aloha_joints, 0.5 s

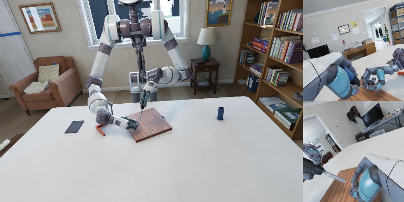R joints 32 26 -39 76 106 -54 -11, 603 9 57, -45 78 -43, 86 50 0, 0, tips 24 49 132, 28 65 135, 9 55 84. L joints 7 27 -27 129 1 -56 44, 546 61 178, 35 -32 -88, -92 3 -38, 21, tips 21 -37 153, 33 -81 155, 9 -76 154. Torso joints 563. Base. Camera 1546 199 760, -87 -7 -49, -4 100 -9
[0.128, 0.471, -0.469, 2.248, 0.020, -0.971, 0.769, 0.17, 0.021, -0.037, 0.153, 0.033, -0.081, 0.155, 0.009, -0.076, 0.154, 0.557, 0.459, -0.678, 1.327, 1.848, -0.936, -0.196, 0.00, 0.024, 0.049, 0.132, 0.028, 0.065, 0.135, 0.009, 0.055, 0.084, 0.563, 0.000, 0.000, 0.000]

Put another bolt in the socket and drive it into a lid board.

[0.127, 0.472, -0.468, 2.249, 0.022, -0.971, 0.769, 0.05, 0.027, -0.069, 0.141, 0.030, -0.057, 0.147, 0.009, -0.068, 0.151, 0.550, 0.461, -0.681, 1.341, 1.843, -0.926, -0.173, 0.00, 0.025, 0.052, 0.131, 0.028, 0.064, 0.135, 0.009, 0.054, 0.085, 0.563, 0.000, 0.000, 0.000]
